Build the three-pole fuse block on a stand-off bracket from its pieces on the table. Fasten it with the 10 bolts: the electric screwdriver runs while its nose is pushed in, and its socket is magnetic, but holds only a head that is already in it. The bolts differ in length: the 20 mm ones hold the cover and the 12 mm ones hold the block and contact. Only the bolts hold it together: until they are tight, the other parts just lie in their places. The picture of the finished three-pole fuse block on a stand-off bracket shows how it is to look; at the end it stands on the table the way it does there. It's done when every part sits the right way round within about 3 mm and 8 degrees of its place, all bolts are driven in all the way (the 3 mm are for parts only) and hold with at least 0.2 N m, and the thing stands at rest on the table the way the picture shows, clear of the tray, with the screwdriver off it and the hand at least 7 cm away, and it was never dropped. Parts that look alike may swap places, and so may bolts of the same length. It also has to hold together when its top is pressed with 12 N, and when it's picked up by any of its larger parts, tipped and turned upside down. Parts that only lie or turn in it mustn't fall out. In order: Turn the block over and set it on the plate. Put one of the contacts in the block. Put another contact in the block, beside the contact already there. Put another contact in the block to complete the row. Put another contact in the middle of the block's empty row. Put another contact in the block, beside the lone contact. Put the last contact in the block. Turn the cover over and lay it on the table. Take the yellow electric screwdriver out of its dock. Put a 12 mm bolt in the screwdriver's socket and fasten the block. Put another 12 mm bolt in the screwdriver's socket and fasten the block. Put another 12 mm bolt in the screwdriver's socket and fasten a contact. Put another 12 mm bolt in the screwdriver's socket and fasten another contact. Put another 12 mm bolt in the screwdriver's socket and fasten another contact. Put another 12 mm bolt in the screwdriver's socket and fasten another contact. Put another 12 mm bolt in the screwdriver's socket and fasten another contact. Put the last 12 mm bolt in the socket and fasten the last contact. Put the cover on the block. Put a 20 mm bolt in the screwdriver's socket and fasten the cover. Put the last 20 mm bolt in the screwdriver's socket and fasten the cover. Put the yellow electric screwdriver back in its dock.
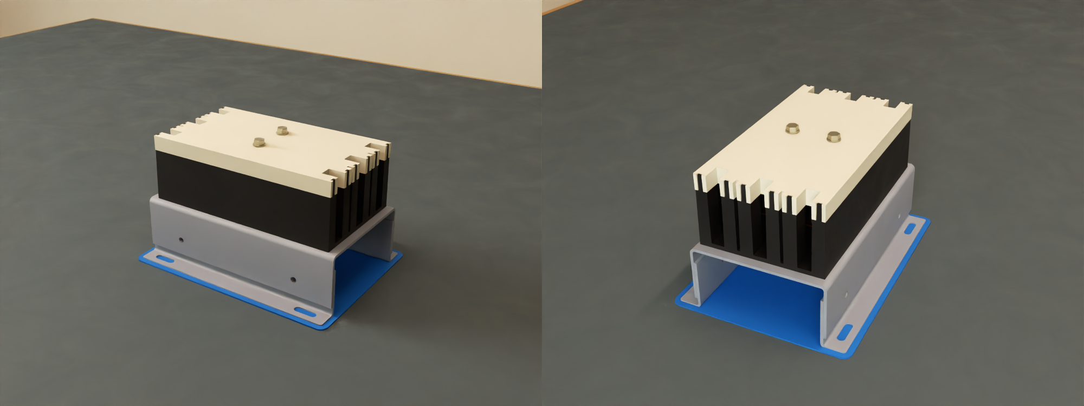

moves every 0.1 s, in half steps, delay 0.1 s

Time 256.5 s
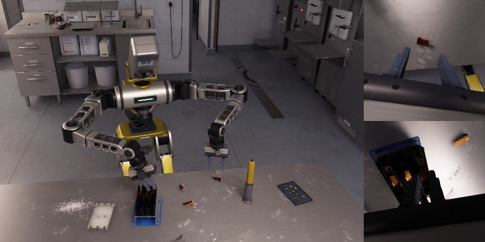C529 R466750541535594497594465502017e380693568 L542758589505600498404506526052e572686652

R498504502
R500504500500500510500
R502504498500500520500
R504506499499500528500
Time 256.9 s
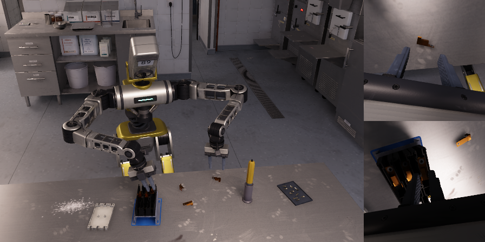C529 R466751541530595497595470502017e383692568 L542758589505600498404506526052e572686652

R506508501499500530500
R506506501499500530500
R506506501499500530500
R504508501500500522500
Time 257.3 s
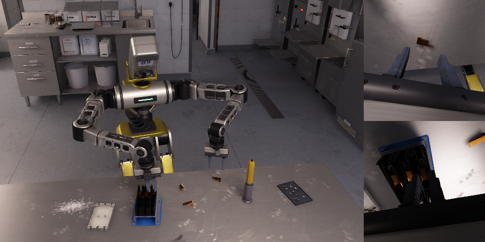C529 R467753541508600496600492502017e397689567 L542758589505600498404506526052e572686652

R502508498502500511500
R500508498506500501500
R500508500506500499500
hold
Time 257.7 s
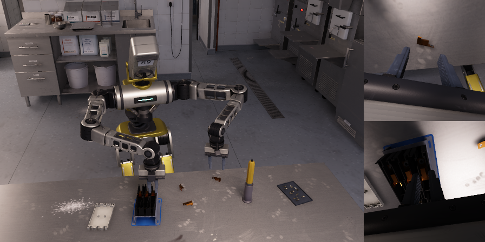C529 R467754541500600499600500502017e400690567 L542758589505600498404506526052e572686652

R500502500
hold
hold
hold
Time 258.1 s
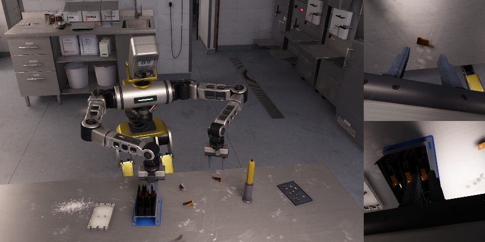C529 R467755541501600500600499502017e400690567 L542758589505600498404506526052e572686652

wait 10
R500502500502500500515
R500502500502500500506
R500502500500500500500
hold
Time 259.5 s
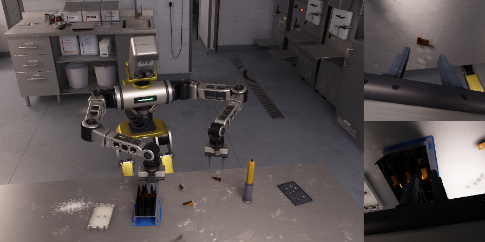C529 R467755541500600500600500502023e400690567 L542758589505600498404506526052e572686652

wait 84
R500500500 L500502500
R502480500 L500516502
R506452503503500496500 L497536504
R526438515516498479500 L497550504
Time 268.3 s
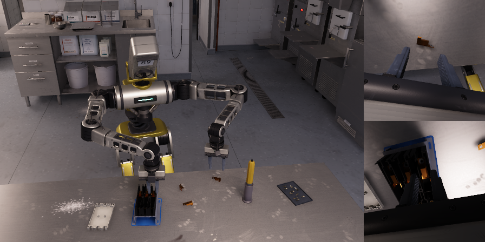C529 R467752541501600500600499502023e400688567 L542760589505600498404505526052e572687651

R549440533533496455503 L499554504
R563448544543494441500 L502548500
R569450547545494435500e476542500 L502540500
R567452543545494435500 L502530500
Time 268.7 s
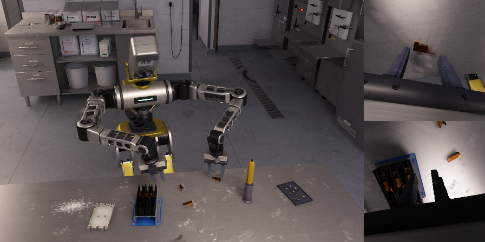C529 R478739548533591524594466501026e395693567 L542771589505600498404506526052e571691649

R562454538542496439500 L500520500
R551462532536498448500 L500512498
R542468528528498456500 L500508500
R533474522520498467500 L500506500e499496496
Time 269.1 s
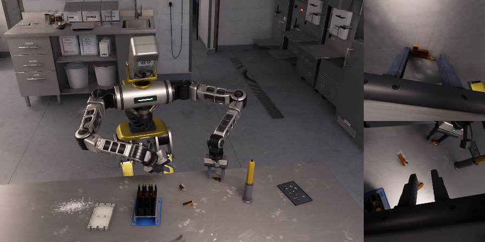C529 R490730556564560548572432489026e394705568 L542775589505600498404506526052e571692649

R524482515515498476500
R515488509511500484500
R509494506508500491500
R504496503503500494500
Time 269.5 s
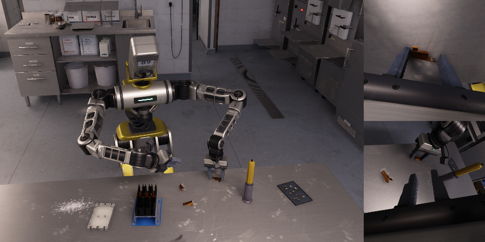C529 R495727558573543553560422482026e395710569 L542776589505600498404505526052e571692648

hold
R500500500
hold
hold
hold
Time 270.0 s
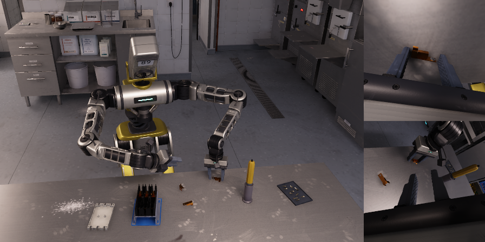C529 R495726559573542554559421481026e395710570 L542775589505600498404505526052e571692648

hold
hold
hold
hold
L500500500500500500460
L500500500500500500460
L500500500500500500460
L500500500500500500490
L500500500500500500490
L500500500500500500490
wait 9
R502500502 L500498500
R511506508 L498474502
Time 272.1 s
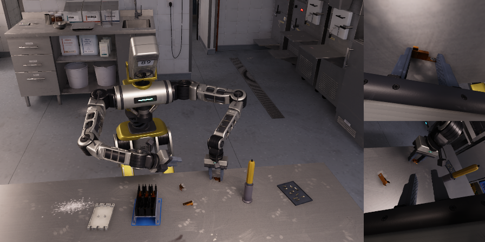C529 R495726559573542554559421481026e395710570 L542775589505600498404505526043e571692648

R523514518 L492446499501504504500
R527516521 L468430486505522517500
R523514517 L445426469508542532500
R513508508 L428424458508554544500
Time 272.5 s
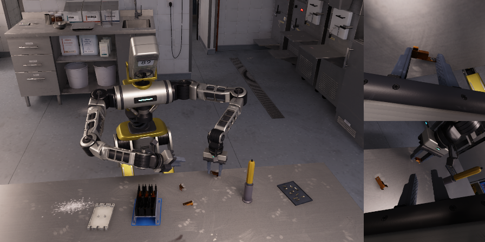C529 R500729562573542554559421481026e398712570 L535762586493600501409493541043e571688648

R504504503500498500500 L423424455503560549500
L424426460499560551500
R500498500500500500500 L427430464495556550500
L434436470492548545500
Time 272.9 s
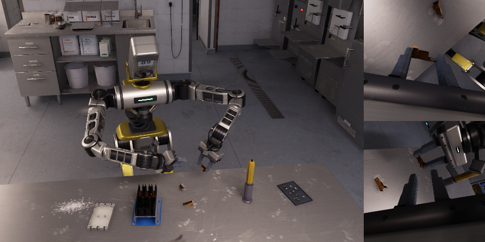C529 R501730563573542554559421482026e399712570 L521748579464593511437467571043e568688641

R500500500 L444444473491540539500
L455456478492530533500
L467466482491522525500
L479482490495512515500
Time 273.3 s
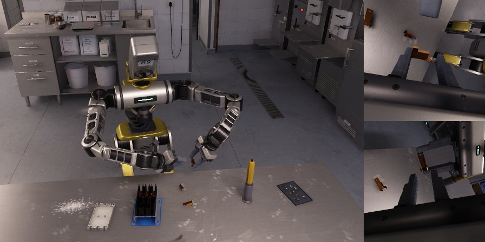C529 R501730563573542554559421482026e399712570 L509736573443580518471460587043e562690632

hold
L500500500
hold
hold
hold
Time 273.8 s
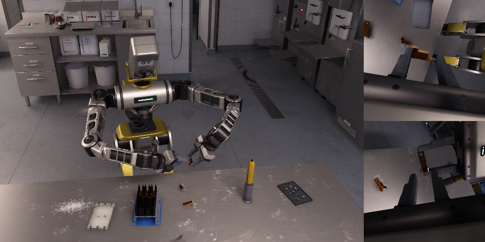C529 R501730563573542554559421482026e399712570 L508735572441579519474459588043e562691631

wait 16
R505504505
R517512517500500498500
R526518525
R524518523
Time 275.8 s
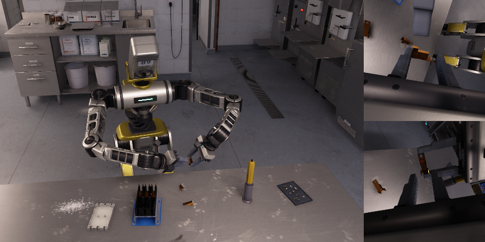C529 R504732566573541554558421482026e400714571 L508735572441579519474459588043e562691631

R519512516
R514506511
R509504508
R507504505
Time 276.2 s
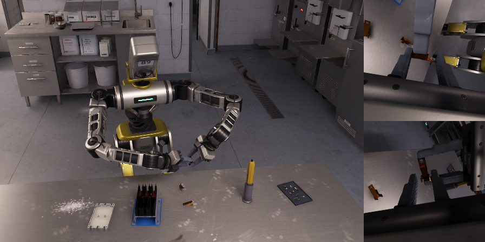C529 R507734569573541554558421482026e403715571 L508735572441579519474459588043e562691631

R505502505
hold
hold
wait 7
R500500500500500498493
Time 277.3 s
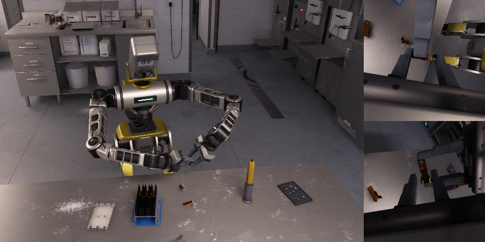C529 R508734569573541554558421482026e403715572 L508735572441579519474459588043e562691631

hold
R500500500502500500493
hold
hold
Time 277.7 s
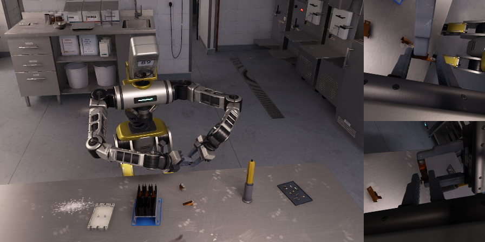C529 R508734569573541555558421481017e403715572 L508735572441579519474459588043e562691631

hold
R500500500500500500493
hold
hold
hold
L500500500500500500516
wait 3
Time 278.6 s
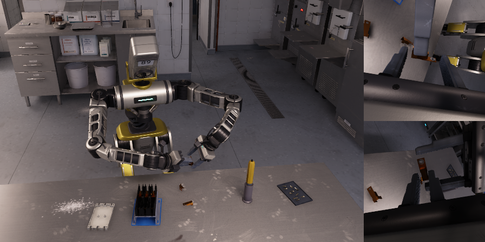C529 R508734569573541555558421481017e403715572 L508735572441579519474459588059e562691631

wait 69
R495498495502502502500 L504494499e500490500
R481494484506508509500 L517476495
R467494471514514521500 L527462487501494494500
R461500466526524535500 L521462473510478479500
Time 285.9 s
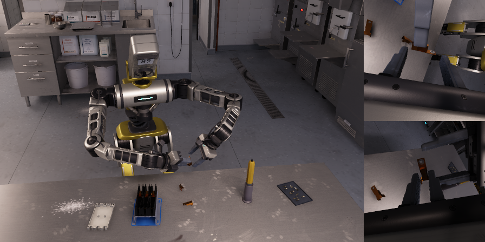C529 R504733566573543553563427473017e400712571 L512731571442579518472460587059e562688631

R462502464534534545500 L509472463519462465493
R461508466538540550500 L497492459522452459500
R461508466538544550500 L492510458520448457500
R465508467538546548500 L487524459516444456500
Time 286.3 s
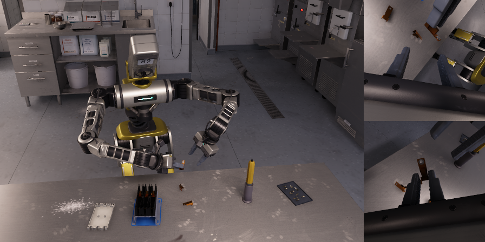C529 R497734560570553547570457443017e396707569 L512728564458589515440460569052e558681626

R466508465536548545500e477460490 L485530461512444457500e454470463
R463508467536548545500 L485538463510442457500
R461506466535550543500 L486544463506442458500
R462506464533552543500 L487552461501442460500
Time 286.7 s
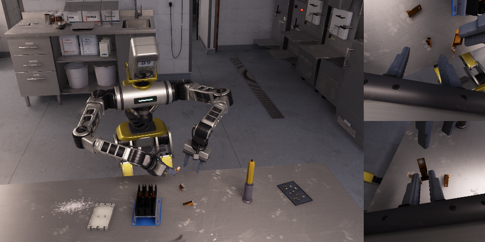C529 R489736553565565539552499415017e391699567 L509735555483598511408480533052e547676617

R464508465533554541500 L489558461497442461500
R464508465531556540500 L490562466496448467500
R465508467530558538500 L491562472493456472500
R467506468528560536500 L493554480492466476500
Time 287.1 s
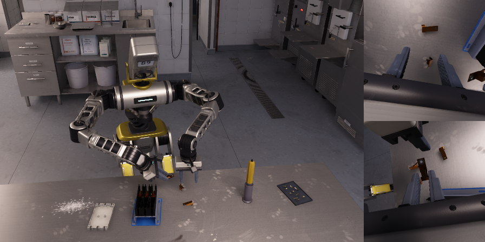C529 R481737545559575530510531405017e388692567 L507748548505600507400506494052e535677608

R465506467528562534500 L495544485493474482500
R464506465526564533500e496464501 L496532487494480489500
R464506465525564531500 L498522489495488493500
R464506465523566529500 L499510496499494496500
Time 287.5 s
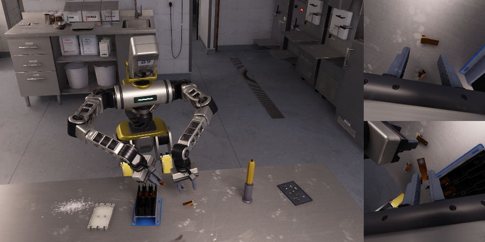C529 R473738537550584520453546425017e387683567 L506756544517598505405517475052e526680604

R461510466521568528500
R461504466520568526500 L500500500
R463504469518566524500e507472507
R467506470516562521500
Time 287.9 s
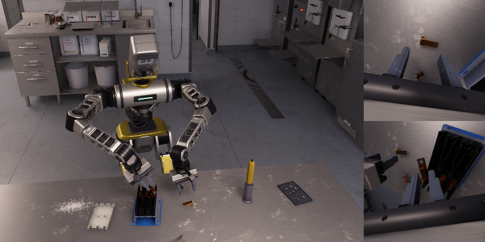C529 R464740530541591511416542465017e386678568 L505757544517598505405518474052e526682603

R473510473513556519500
R479520480508542514500
R486532489505526507500
R493534495504512503500
